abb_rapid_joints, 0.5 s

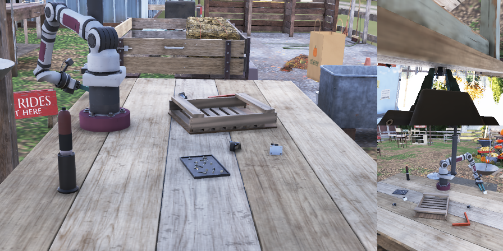R joints -133 71 86 -98 84 -49, -113 443 17, 74 53 -40, -58 81 0, 23. Camera 271 -1607 475, 1 96 -28, 100 0 2
MoveAbsJ [-133.1,70.7,86.3,-98.2,83.8,-48.9], vmax, fine, tool0;
g_MoveTo 23.4;

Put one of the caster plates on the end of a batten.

MoveAbsJ [-133.7,71.6,88.7,-103.4,85.2,-46.0], vmax, fine, tool0;
